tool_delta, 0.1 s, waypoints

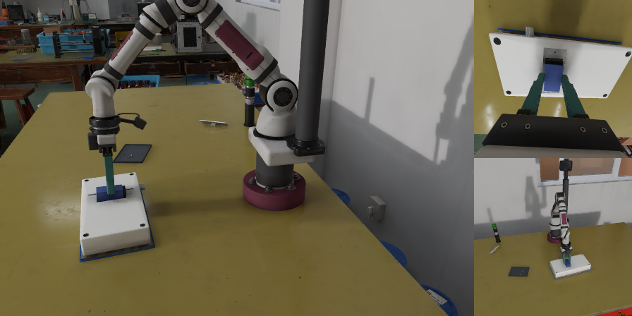R -312 465 874, -2 100 -9, 33 -8 -94, 35. Camera 1303, 0 41 91, 100 0 0

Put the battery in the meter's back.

R502499501504502500492
